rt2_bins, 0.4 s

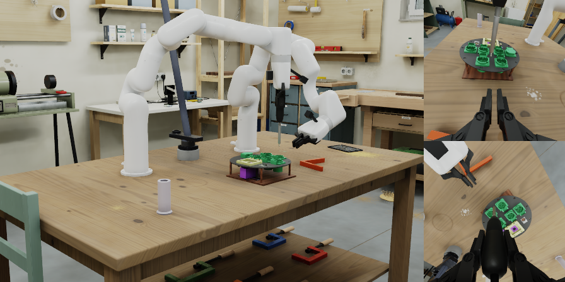R 446 88 291, 1 0 -100, 75 -66 1, 31. L 448 216 109, -13 -91 -39, -99 8 15, 8. Camera 1681 -1496 498, -70 69 -18, 70 72 0

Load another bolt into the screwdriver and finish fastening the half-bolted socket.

0 138 94 122 127 129 128 255 124 183 121 151 175 194 229
